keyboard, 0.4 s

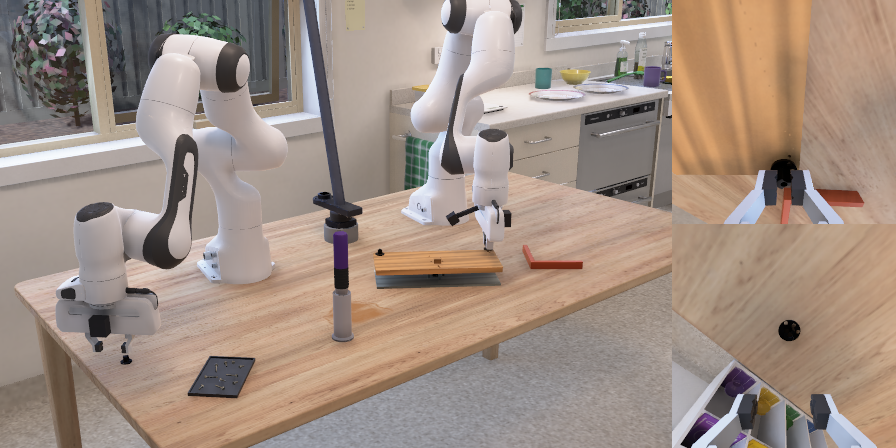R -460 709 1407, 0 100 0, 99 0 -13, 45. L 372 690 1905, 0 100 0, -1 0 100, 11. Camera 768, -1 31 95, 100 2 0

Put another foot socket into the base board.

L> d1 f5 x11
